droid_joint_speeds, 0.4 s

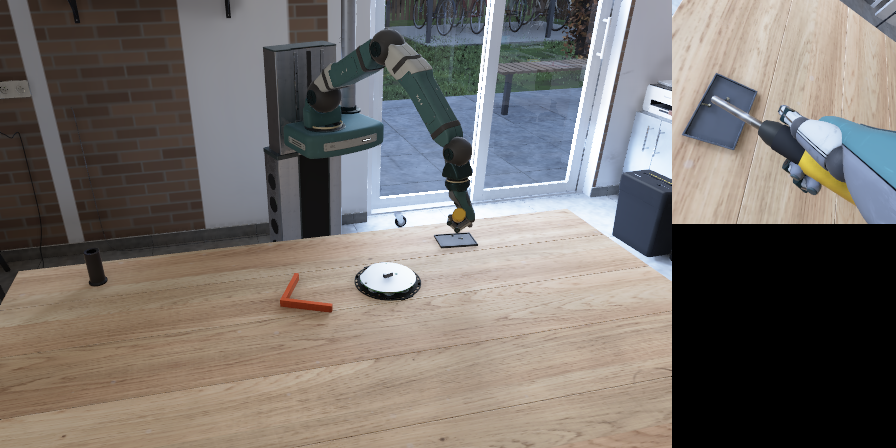R joints -7 51 85 37 -35, 608 62 87, -36 -39 -85, 65 54 -53, 0, tips 63 97 79, 21 34 76, 5 31 71. Torso joints 648. Base. Camera 1623 -928 803, -76 47 -45, 53 85 -1

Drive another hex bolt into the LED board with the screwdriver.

[-0.10, 0.50, -0.77, 0.57, -0.45, 1.00, 0.000, 0.000, 0.000, 0.000, 0.000, 0.000, 0.000, 0.000, 0.000, 0.000, 0.000, 0.000, 0.000]
